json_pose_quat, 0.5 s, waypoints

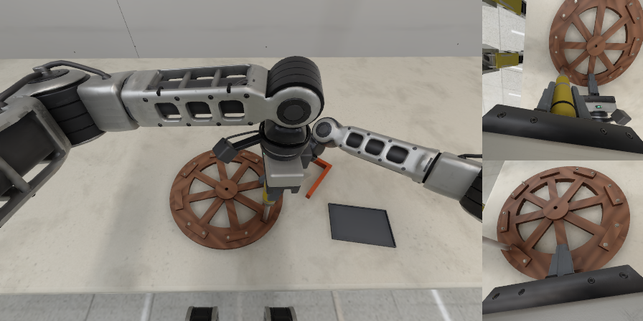R 434 -64 26, -15 66 -73, 97 23 1, 0. L 322 -58 182, 0 0 -100, 100 3 0, 30. Base. Head 0 53. Camera 112 0 540, 60 0 -80, 0 -100 0
{"right": {"position": [0.434, -0.064, 0.026], "rotation": [0.284, -0.575, -0.732, -0.230], "gripper": 0.000}, "left": {"position": [0.322, -0.058, 0.182], "rotation": [0.001, 0.695, 0.719, 0.002], "gripper": 0.030}, "base": [0.000, 0.000, 0.000], "head": [0.001, 0.925]}

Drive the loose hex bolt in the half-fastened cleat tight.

{"right": {"position": [0.432, -0.064, 0.016], "rotation": [0.281, -0.577, -0.733, -0.222]}, "left": {"position": [0.323, -0.058, 0.172], "rotation": [-0.002, 0.695, 0.719, 0.002], "gripper": 0.020}, "head": [0.000, 0.925]}
